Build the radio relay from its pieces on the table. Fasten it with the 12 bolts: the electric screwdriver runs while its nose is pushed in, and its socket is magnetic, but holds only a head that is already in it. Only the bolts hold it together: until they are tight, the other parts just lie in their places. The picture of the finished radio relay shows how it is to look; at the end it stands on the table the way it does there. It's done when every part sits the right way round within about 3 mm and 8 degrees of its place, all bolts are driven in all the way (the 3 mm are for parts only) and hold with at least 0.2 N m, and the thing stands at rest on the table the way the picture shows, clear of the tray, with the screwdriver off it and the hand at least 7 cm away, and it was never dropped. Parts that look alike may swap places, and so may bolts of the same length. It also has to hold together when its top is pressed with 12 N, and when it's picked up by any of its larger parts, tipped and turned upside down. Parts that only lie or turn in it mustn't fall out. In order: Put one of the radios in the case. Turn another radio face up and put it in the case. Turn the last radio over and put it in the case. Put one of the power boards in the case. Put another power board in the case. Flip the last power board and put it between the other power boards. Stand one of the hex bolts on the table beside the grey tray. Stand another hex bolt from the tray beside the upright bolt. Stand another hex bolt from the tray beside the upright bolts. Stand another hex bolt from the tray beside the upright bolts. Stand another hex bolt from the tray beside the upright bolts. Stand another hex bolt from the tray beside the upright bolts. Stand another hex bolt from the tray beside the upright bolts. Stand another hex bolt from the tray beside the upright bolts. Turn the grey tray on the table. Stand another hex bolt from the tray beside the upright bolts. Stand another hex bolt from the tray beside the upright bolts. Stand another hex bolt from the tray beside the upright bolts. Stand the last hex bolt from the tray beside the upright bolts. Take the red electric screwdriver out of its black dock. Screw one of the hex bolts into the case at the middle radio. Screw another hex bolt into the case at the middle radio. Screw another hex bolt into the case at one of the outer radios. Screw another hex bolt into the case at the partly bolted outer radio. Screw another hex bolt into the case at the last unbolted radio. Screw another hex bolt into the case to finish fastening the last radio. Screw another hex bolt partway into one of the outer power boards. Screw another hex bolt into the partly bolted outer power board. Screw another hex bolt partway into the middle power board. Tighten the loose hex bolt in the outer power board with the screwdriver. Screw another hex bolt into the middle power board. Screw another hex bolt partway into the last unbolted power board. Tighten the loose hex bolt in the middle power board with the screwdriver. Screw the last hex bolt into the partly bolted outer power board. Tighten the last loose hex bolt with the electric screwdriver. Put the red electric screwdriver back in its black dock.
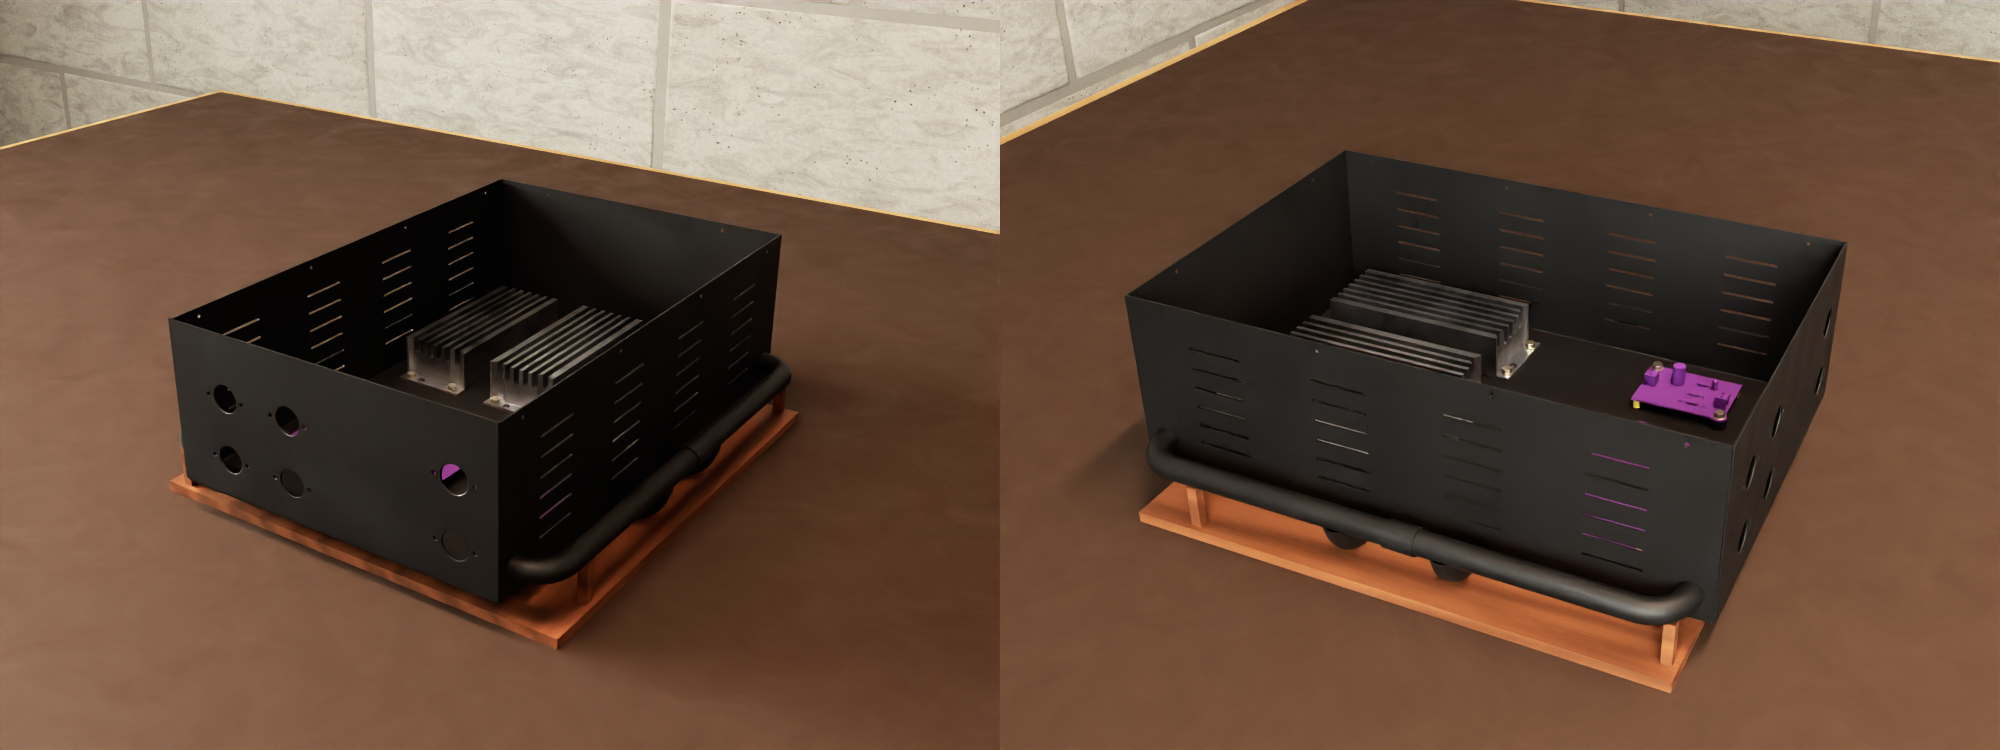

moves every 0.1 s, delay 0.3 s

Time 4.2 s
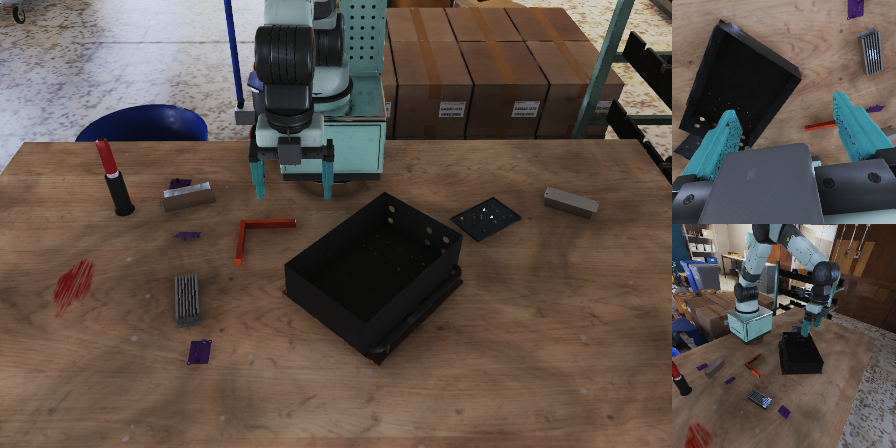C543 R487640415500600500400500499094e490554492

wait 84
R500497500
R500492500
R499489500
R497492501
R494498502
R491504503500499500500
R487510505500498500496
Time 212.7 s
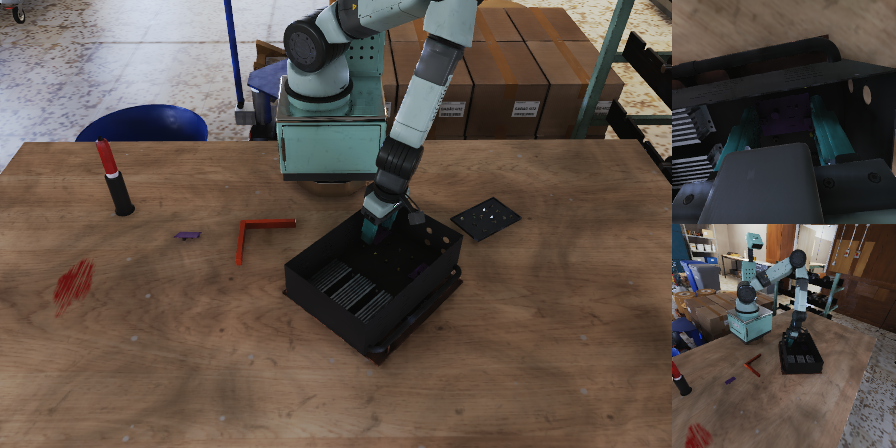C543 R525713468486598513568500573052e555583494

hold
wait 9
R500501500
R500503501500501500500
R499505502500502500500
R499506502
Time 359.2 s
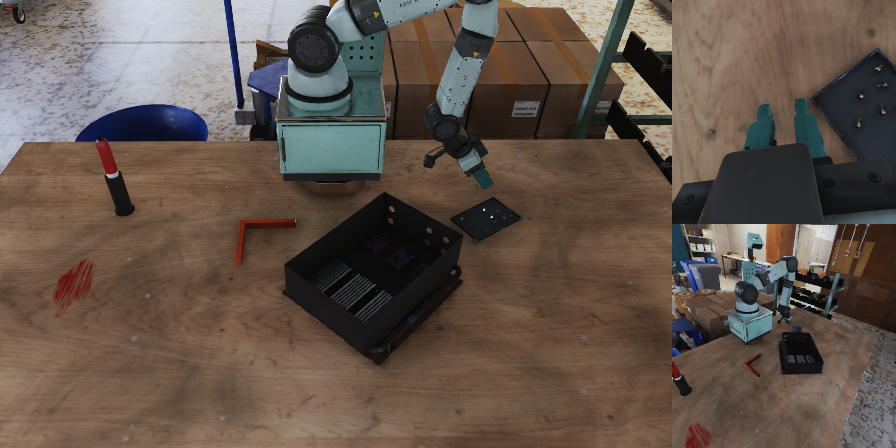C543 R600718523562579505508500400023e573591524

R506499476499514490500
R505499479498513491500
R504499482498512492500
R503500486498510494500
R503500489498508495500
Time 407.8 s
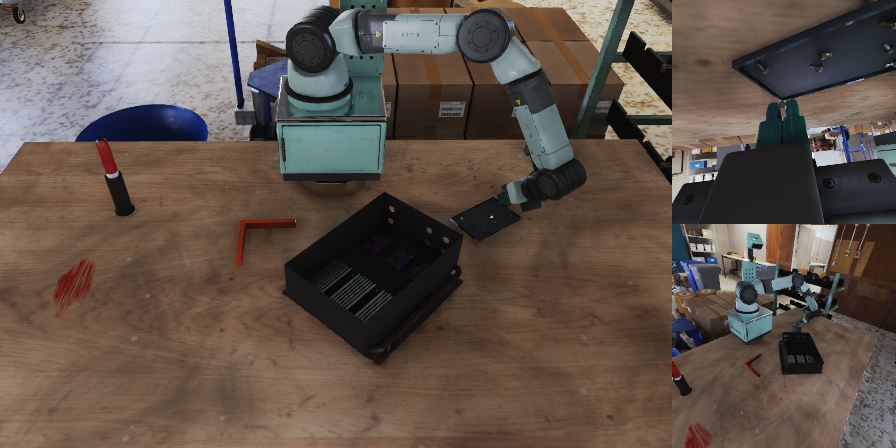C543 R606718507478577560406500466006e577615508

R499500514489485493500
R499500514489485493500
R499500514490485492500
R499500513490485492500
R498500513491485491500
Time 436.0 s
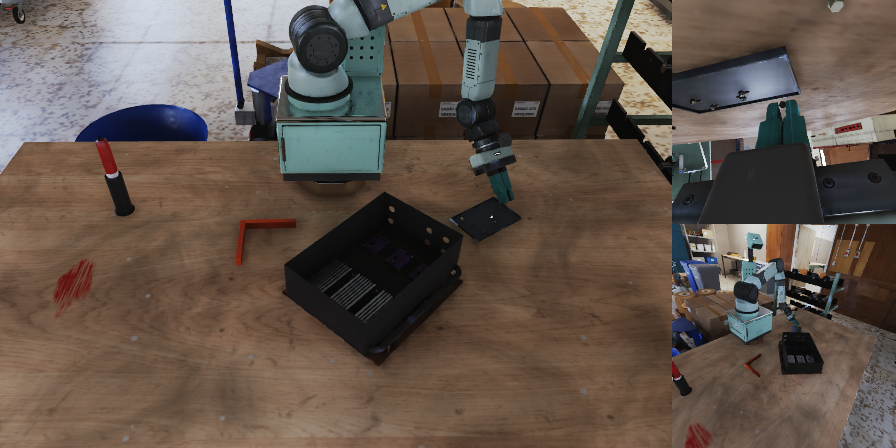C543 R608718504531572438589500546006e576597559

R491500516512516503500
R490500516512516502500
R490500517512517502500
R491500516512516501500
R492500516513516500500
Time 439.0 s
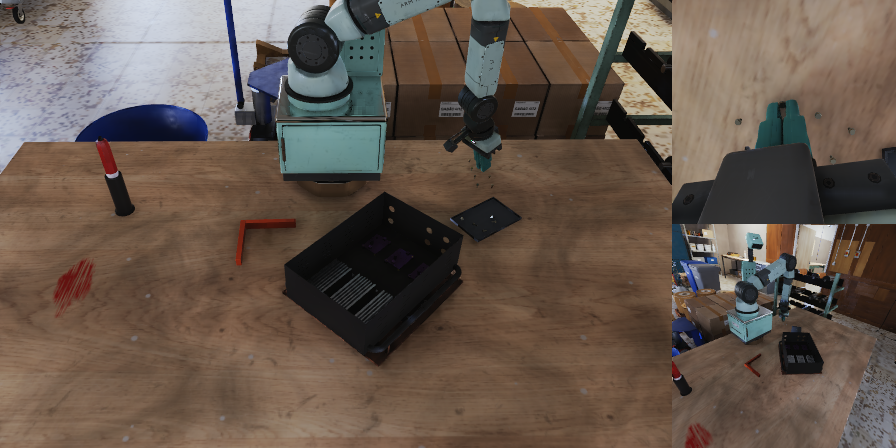C543 R603723546527595518555500417006e572588528

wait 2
R500502500
R500503501
R500503501
R500502500
R500503500
R500503500
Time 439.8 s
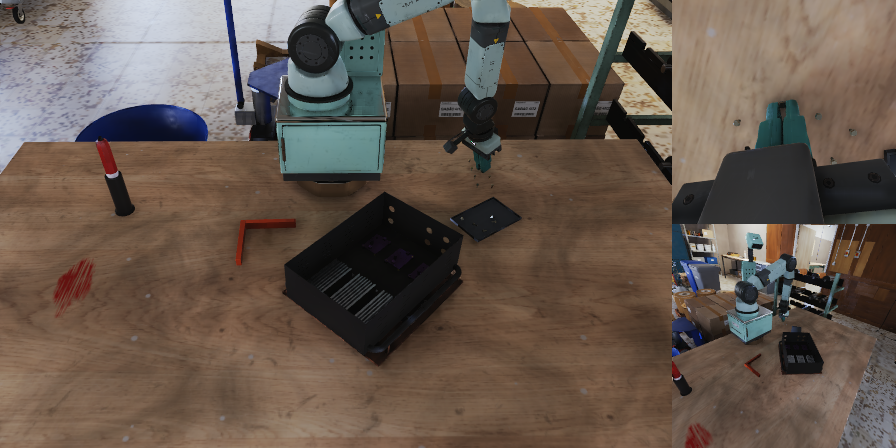C543 R603724546527595518555500417006e573589528

R500503500
R500502499
R500500500
hold
hold
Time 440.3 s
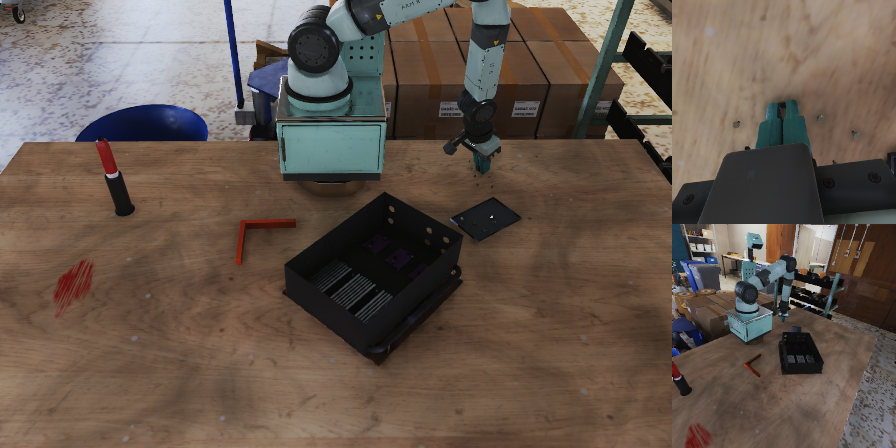C543 R603725546527595518555500417006e573590528

hold
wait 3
R500500500500500500514
R500500500500500500508
hold
hold
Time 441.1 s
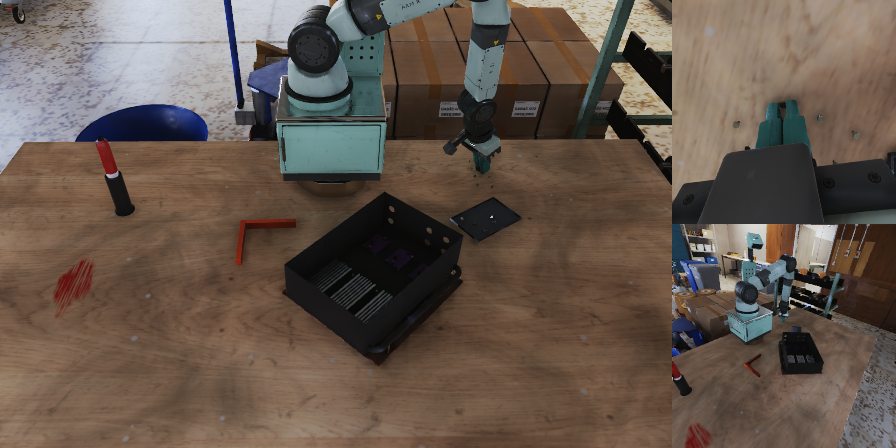C543 R603725546527595518555500417006e573590528

hold
hold
hold
hold
hold
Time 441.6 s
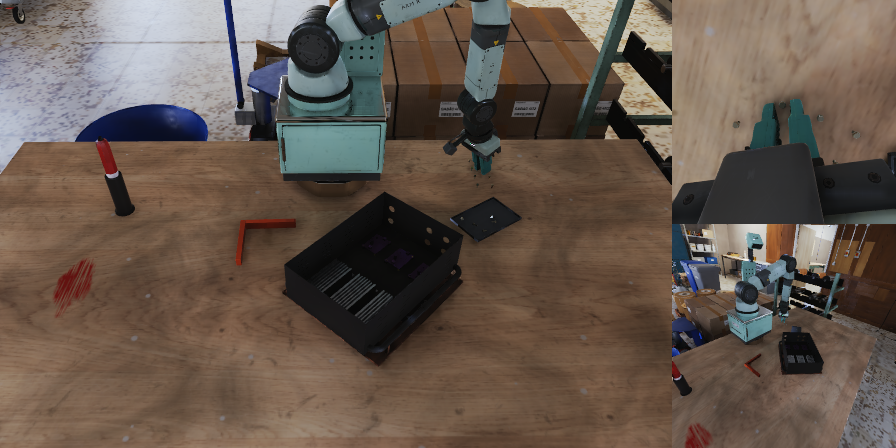C543 R603725546527595518555500417014e573590528

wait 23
R500498500
R500491500
R500485499501501499500
R499486494501503498500
R500490488502505497505
R500494483503506495500
R500495479504508493504
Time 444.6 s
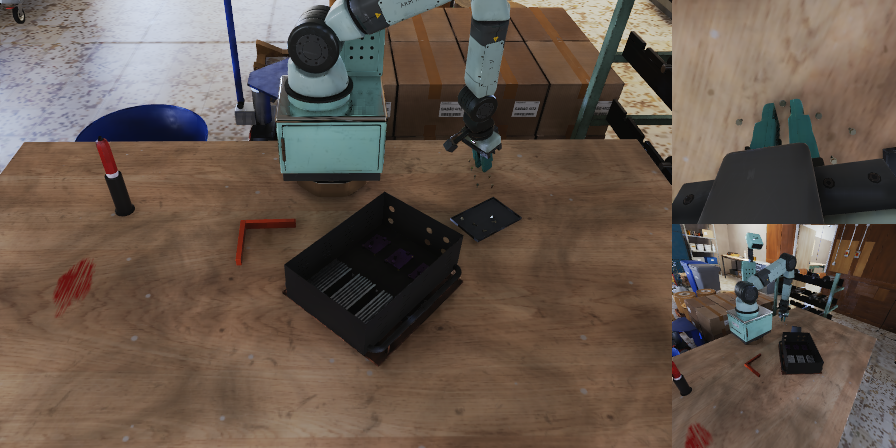C543 R603722546528594518555500416014e572587527

R499496474504510492500
R499498470505511490500
R498499467505512489500
R498499465504513488504
R497499464504514487500
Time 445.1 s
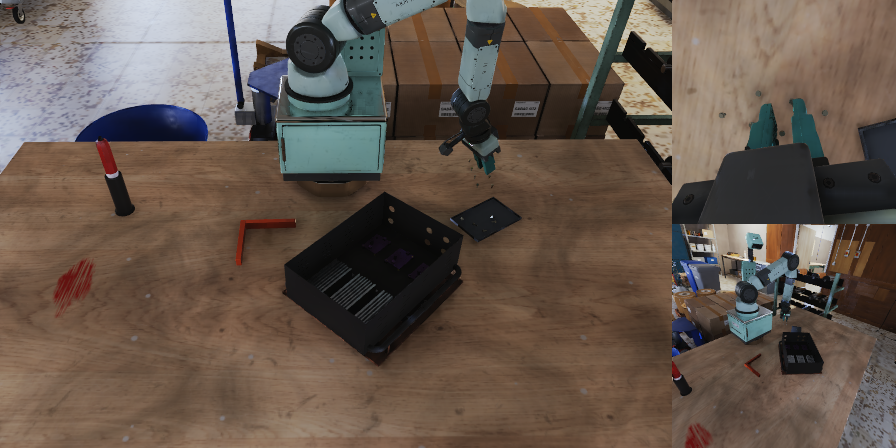C543 R603718537539590519544500410018e569585519

R498499463504514487500
R498500463503515487500
R499500464502514487504
R498500466501513487500e496520477
R498499469501512488500
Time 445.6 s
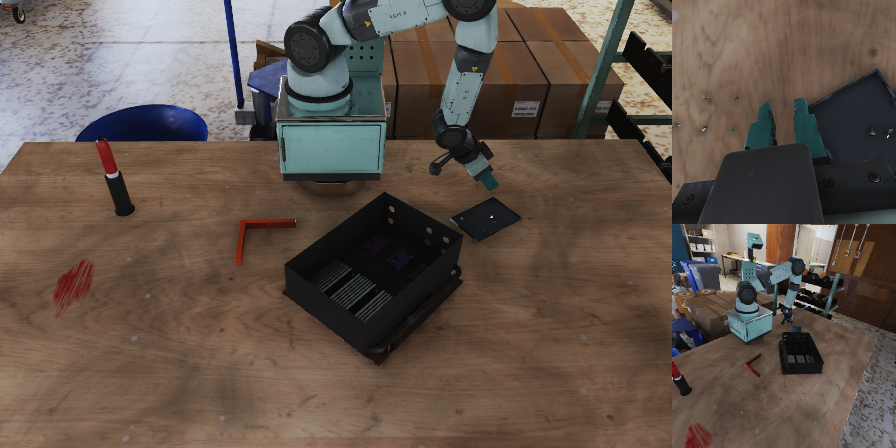C543 R601718519561578514522500402022e565591502

R499500474500511489500
R499500478500509491500
R499501483500507493500
R499500487500506495505
hold
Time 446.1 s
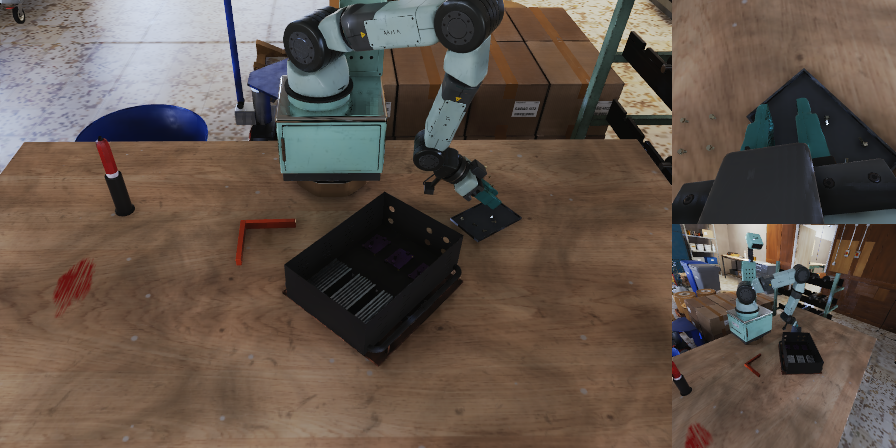C543 R601717503578563500500500400026e562600490

R500500498
R500500500499500500497
hold
hold
hold
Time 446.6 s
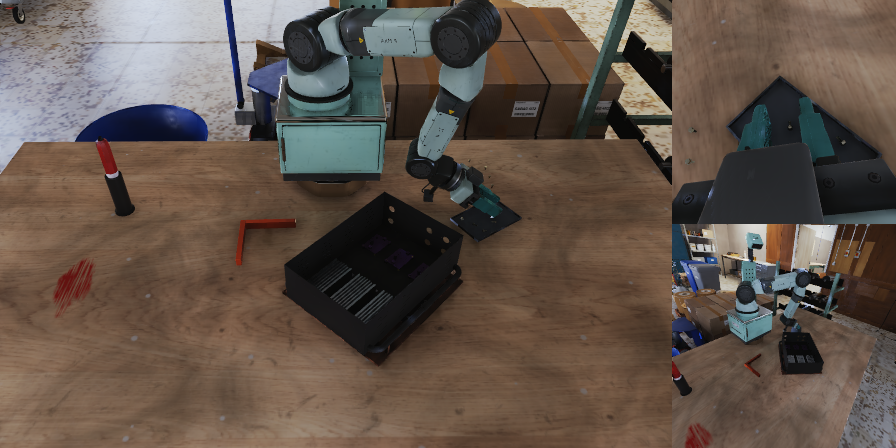C543 R600718498582557494492501400031e561604487

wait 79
R500501500500500500493
R500504500
R500506500500500500493
R500506499500500500493
R500505499
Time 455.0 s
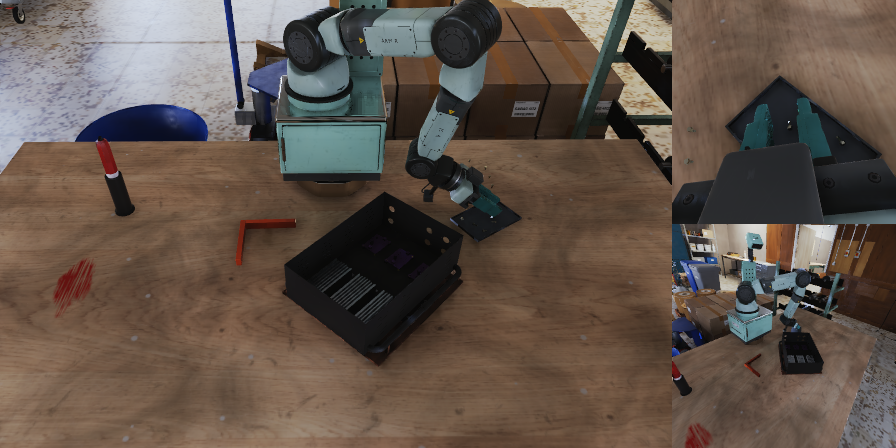C543 R600718498582557493492500400021e562605487

R500505500500500500495
R499505500
R500505500
R500504500
R501503500
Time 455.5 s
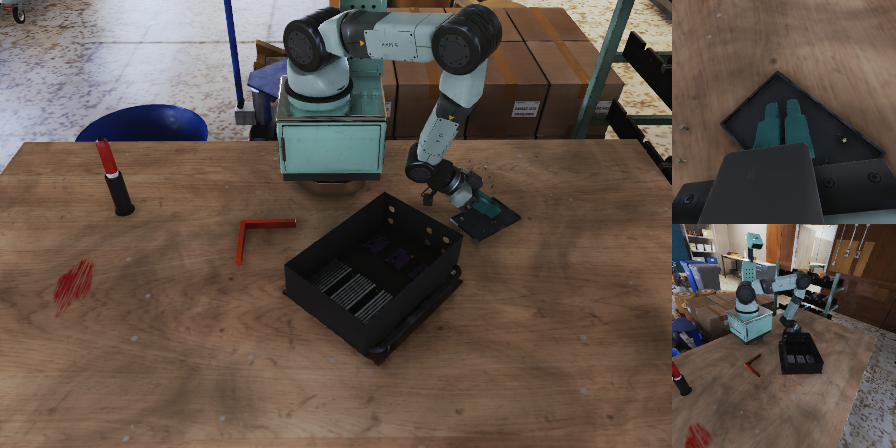C543 R600721498582557493492500400008e562608486

R500502500
R500502500
R499503500
R499503500
R500500500
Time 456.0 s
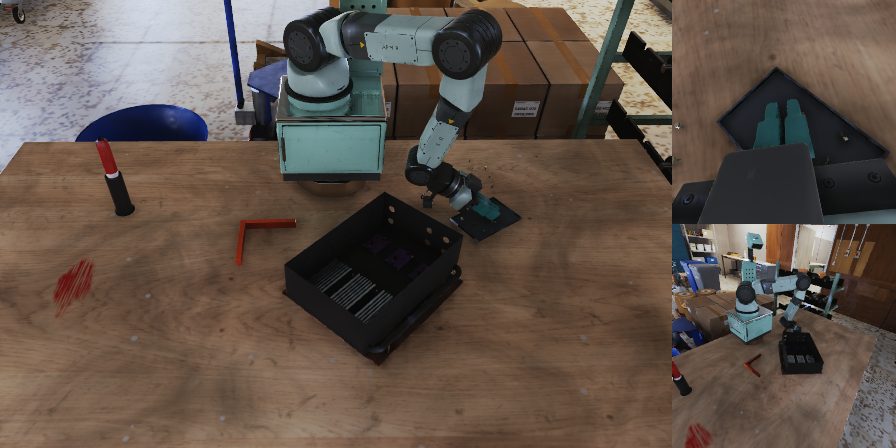C543 R600723498582557493492500400008e562610486

hold
R500500500
hold
hold
hold
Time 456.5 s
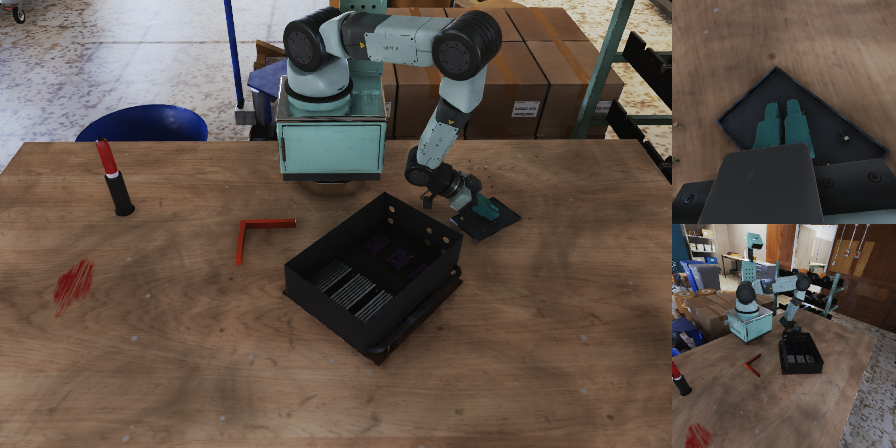C543 R600723498582557493492500400008e562610486

hold
hold
R500500500500500500497
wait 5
R500500500500500500497
hold
hold
hold
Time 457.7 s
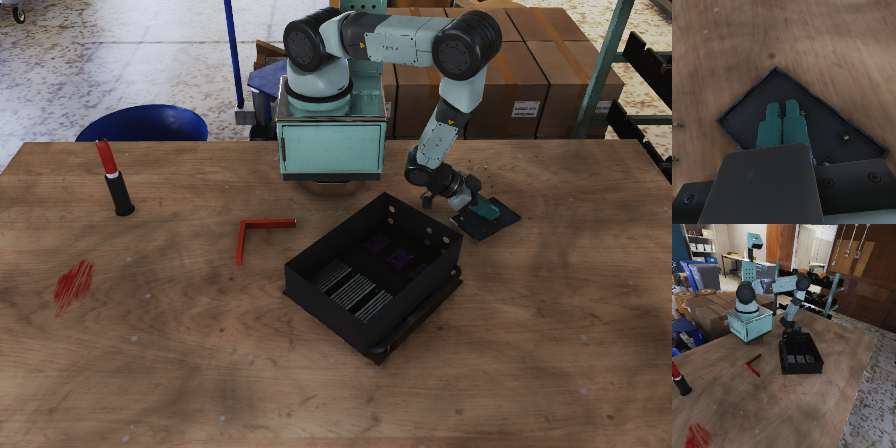C543 R600723497582557493492500400006e562610486

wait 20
R500499500
R500493501500500501500
R500486503500500502500
R501484508500499504500
R501487512501498507500
R503489516501498510500
R503489519501498512500
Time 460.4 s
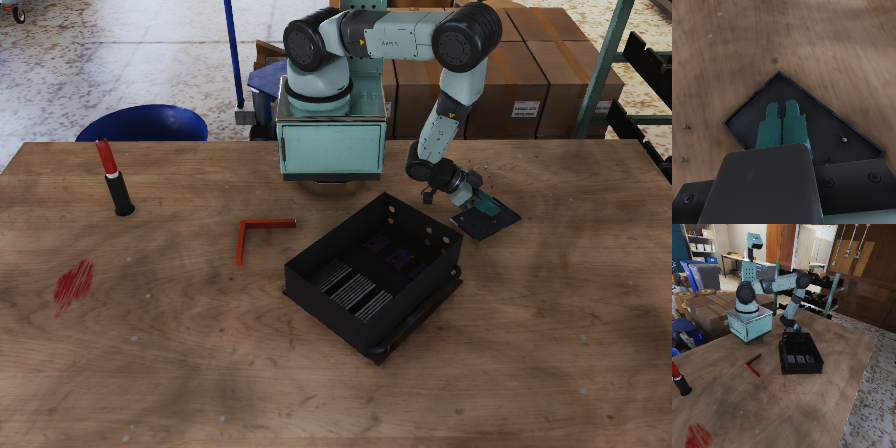C543 R600719498581559493492500400006e562607487

R504488524501497515500
R504488528501497518500
R505489531500497519500
R504490533500497520500
R504492533500497520500
